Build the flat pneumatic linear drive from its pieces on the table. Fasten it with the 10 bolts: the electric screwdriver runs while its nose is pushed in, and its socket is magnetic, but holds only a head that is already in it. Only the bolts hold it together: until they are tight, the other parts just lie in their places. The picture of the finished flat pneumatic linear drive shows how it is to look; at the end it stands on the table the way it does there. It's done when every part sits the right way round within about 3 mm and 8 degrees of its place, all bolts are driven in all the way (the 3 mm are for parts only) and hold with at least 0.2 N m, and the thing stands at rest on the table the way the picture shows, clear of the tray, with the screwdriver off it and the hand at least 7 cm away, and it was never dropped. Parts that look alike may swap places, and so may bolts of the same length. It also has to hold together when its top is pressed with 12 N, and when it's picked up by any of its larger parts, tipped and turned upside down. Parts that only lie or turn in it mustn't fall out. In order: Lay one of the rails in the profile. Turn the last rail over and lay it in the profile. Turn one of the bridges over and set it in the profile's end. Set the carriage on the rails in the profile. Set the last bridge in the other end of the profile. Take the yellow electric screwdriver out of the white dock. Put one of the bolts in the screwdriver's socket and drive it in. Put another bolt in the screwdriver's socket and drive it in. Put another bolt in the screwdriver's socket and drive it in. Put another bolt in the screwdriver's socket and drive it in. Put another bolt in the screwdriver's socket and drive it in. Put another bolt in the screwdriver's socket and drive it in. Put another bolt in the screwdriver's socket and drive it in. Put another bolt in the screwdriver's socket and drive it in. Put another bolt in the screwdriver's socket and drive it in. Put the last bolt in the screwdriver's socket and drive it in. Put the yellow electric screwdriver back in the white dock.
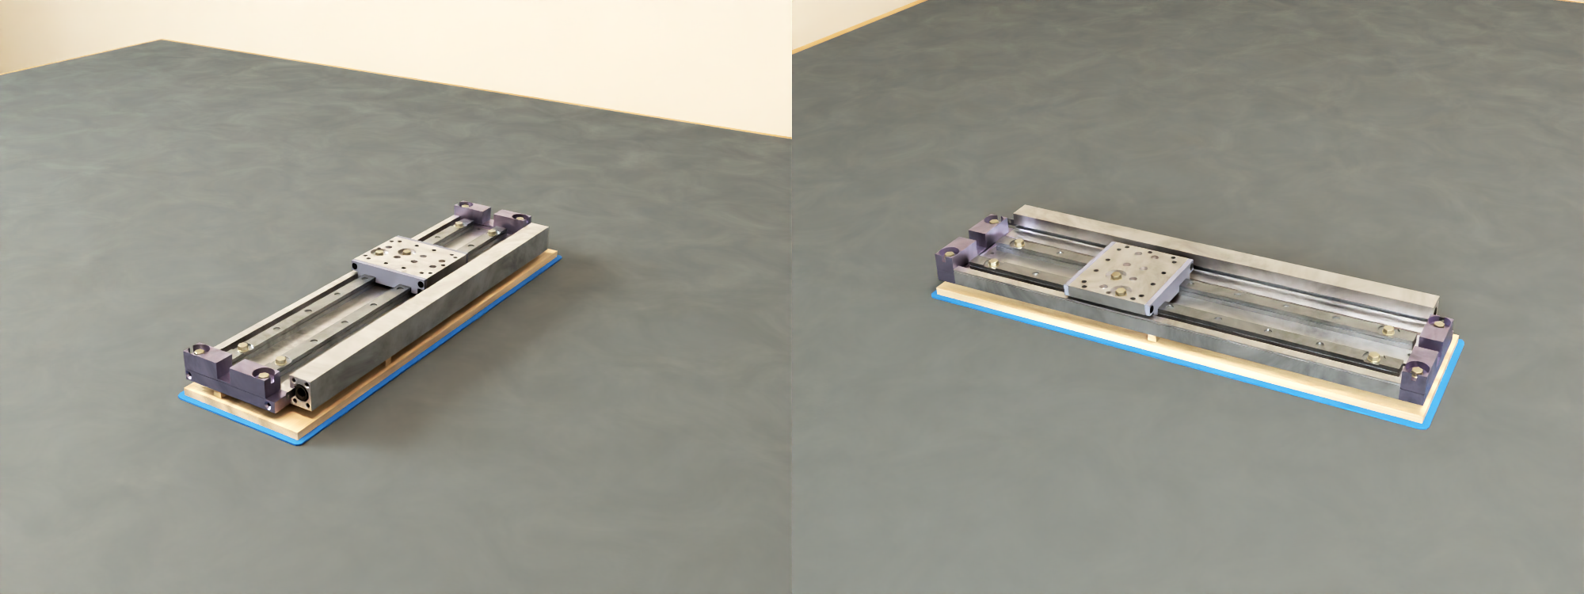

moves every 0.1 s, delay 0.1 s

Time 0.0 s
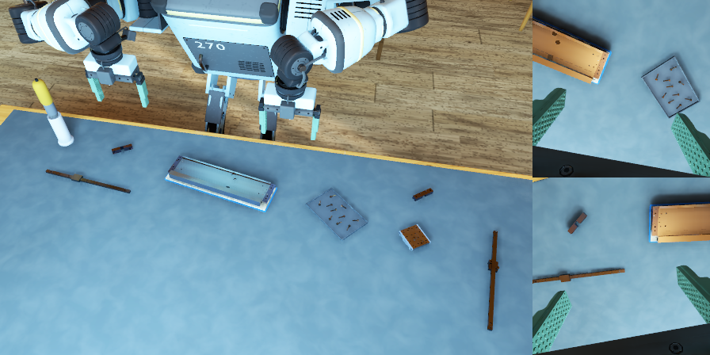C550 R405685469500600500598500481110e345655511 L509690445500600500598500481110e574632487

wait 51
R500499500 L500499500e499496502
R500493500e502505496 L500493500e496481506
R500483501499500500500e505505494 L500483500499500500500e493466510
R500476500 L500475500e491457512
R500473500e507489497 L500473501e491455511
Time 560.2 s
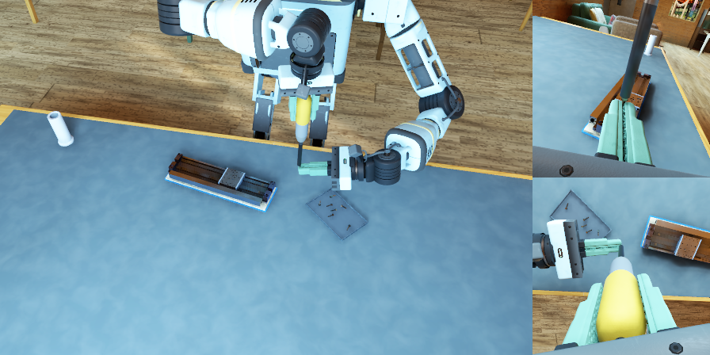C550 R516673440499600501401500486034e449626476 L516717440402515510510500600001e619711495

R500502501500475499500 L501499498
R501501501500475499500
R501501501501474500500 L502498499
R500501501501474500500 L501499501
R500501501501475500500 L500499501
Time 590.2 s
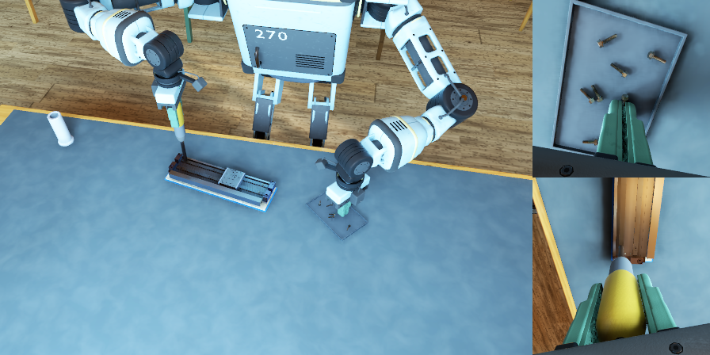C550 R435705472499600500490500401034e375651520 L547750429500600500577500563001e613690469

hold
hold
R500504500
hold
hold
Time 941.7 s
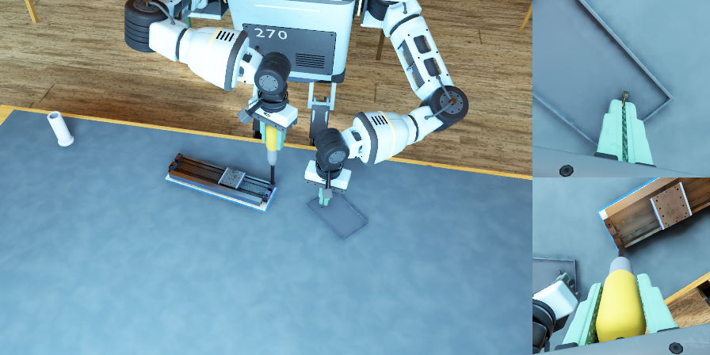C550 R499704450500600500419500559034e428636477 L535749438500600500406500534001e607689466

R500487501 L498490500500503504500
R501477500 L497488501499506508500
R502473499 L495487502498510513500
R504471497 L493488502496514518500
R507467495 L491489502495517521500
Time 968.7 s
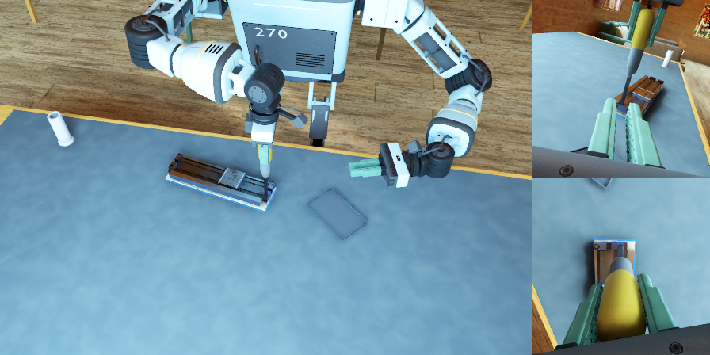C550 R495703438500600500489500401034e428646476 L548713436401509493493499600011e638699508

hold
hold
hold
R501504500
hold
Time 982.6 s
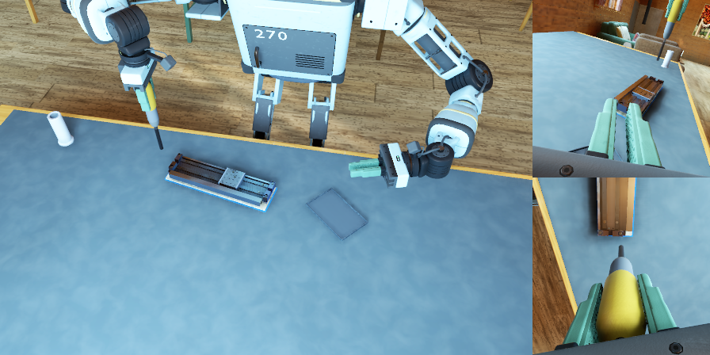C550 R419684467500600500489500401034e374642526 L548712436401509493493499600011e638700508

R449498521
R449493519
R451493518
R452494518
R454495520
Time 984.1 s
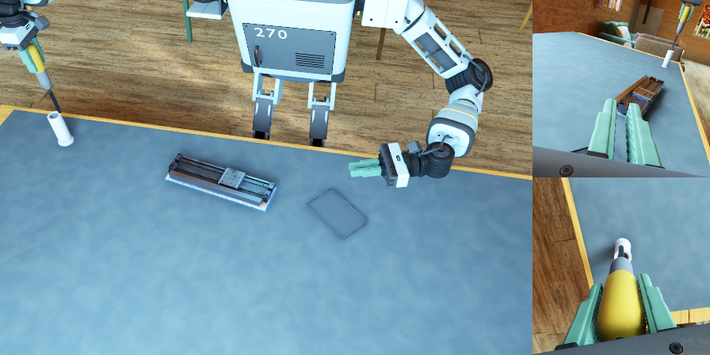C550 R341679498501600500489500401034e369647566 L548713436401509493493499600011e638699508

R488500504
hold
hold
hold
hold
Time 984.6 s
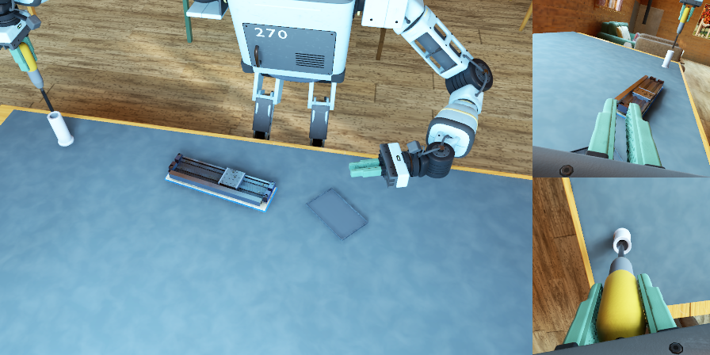C550 R336680499500600500489500401034e368647566 L548713436401509493493499600011e638699508

R500499500
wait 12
R500501500
R500504499
R500510499
R499516499
R499522499
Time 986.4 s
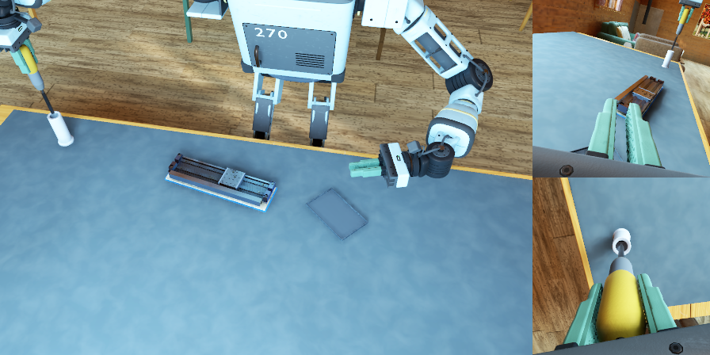C550 R336683499500600500489500401034e369648566 L548713436401509493493499600011e638699508

R500526499
R501528500
R501528502
R500527501
R500526500
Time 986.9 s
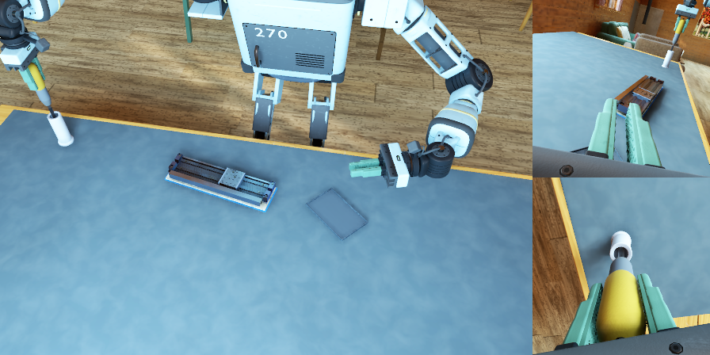C550 R336696499500600500489500401034e369649568 L548713436401509493493499600011e638699508

R500520499
R501515500
R501510500
R500508500
R499505499
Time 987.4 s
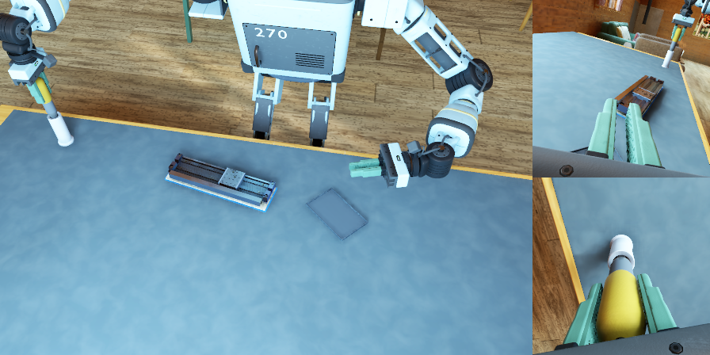C550 R336708499500600500489500401034e369649569 L548713436401509493493499600011e638699508

R499503499
hold
hold
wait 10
R499501499499500501528
hold
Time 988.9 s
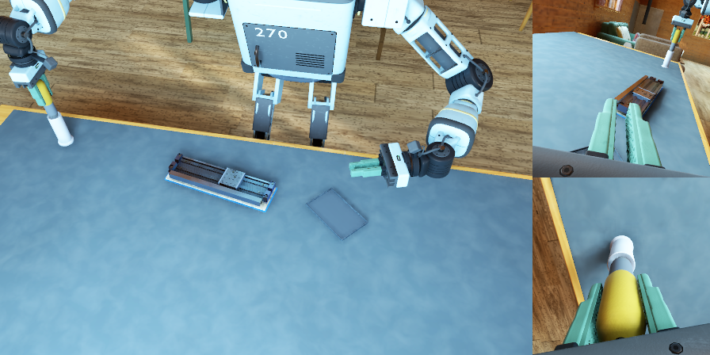C550 R336709499501600500489501401034e369649568 L548713436401509493493499600011e638699508

hold
hold
hold
hold
R501500501
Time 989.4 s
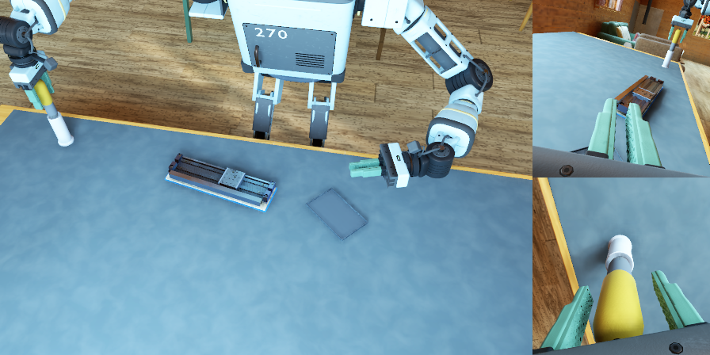C550 R336709498500600500489500401062e369649568 L548713436401509493493499600011e638699508

R504499501
R509497500
R516495498
R522493497
R528492495
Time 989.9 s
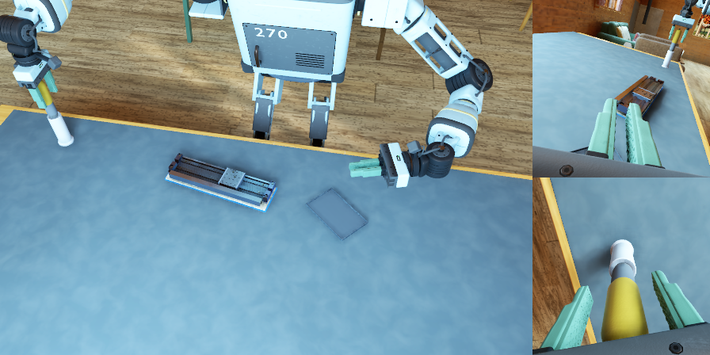C550 R341707498500600500489500401062e369649571 L548713436401509493493499600011e638699508

R531492494
R529492496
R524493498
R517495498
R510497498
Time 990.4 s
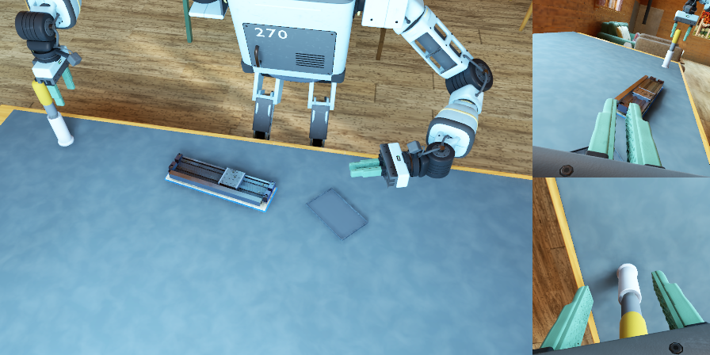C550 R355703497500600500489500401062e370649573 L548713436401509493493499600011e638699508

R504499499
hold
hold
hold
hold
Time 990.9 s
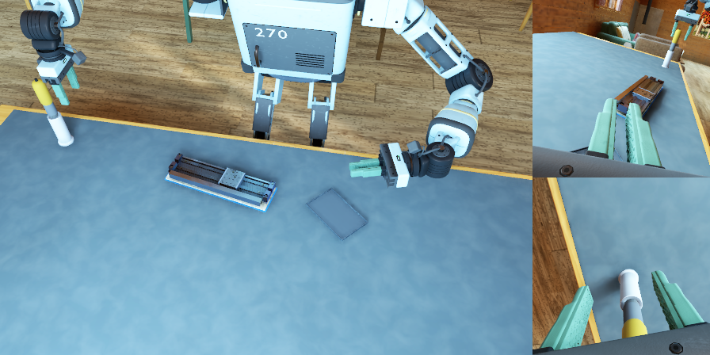C550 R357703496500600500489500401062e370648573 L548713436401509493493499600011e638699508

hold
hold
hold
hold
hold
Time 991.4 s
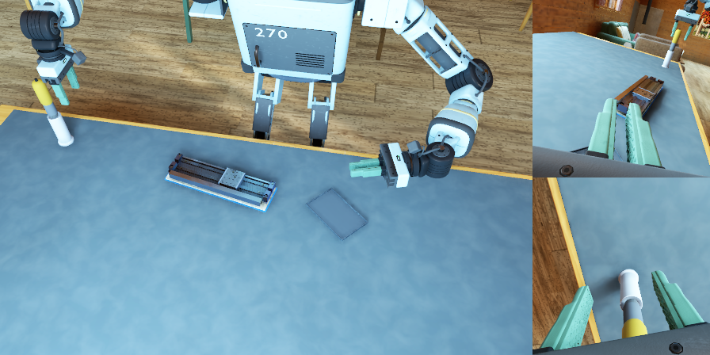C550 R357703496500600500489500401062e370648573 L548713436401509493493499600011e638699508

done
